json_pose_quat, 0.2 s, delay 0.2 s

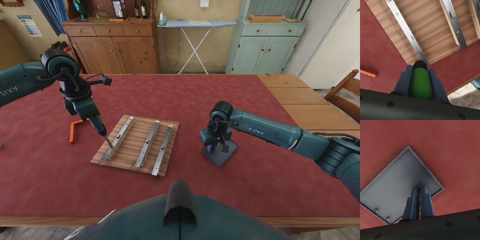R 444 -134 15, 1 0 -100, -30 96 -1, 5. L 438 282 173, 1 0 -100, -80 -60 -1, 30. Base. Head 0 45. Camera 109 0 523, 71 0 -70, 0 -100 0
{"right": {"position": [0.444, -0.134, 0.015], "rotation": [0.005, -0.150, 0.989, -0.002], "gripper": 0.005}, "left": {"position": [0.438, 0.282, 0.173], "rotation": [0.002, -0.893, 0.449, -0.006], "gripper": 0.030}, "base": [0.000, 0.000, 0.000], "head": [0.000, 0.784]}

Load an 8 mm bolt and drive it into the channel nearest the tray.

{"right": {"position": [0.445, -0.134, 0.011], "rotation": [0.005, -0.149, 0.989, -0.002], "gripper": 0.000}, "left": {"position": [0.439, 0.282, 0.167], "rotation": [0.001, -0.893, 0.449, -0.005], "gripper": 0.000}, "head": [0.003, 0.784]}
